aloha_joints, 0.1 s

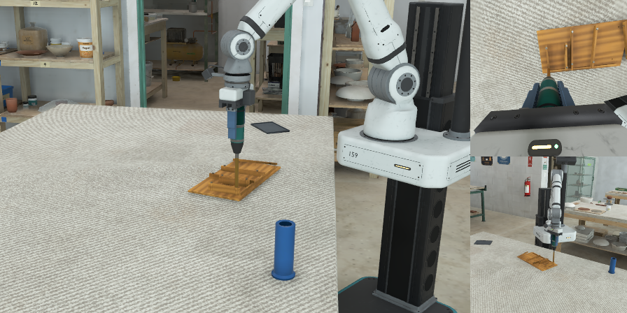R joints 23 23 112 0 44 47, 500 -189 941, 0 0 -100, -94 -33 0, 35. Torso joints 480. Base. Camera 1557 851 1335, -68 -67 -30, -71 71 1
[0.407, 0.406, 1.963, 0.003, 0.769, 0.827, 0.32, 0.480, 0.000, 0.000, 0.000]

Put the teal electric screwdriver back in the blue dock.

[0.410, 0.400, 1.966, 0.011, 0.765, 0.775, 0.23, 0.480, 0.000, 0.000, 0.000]
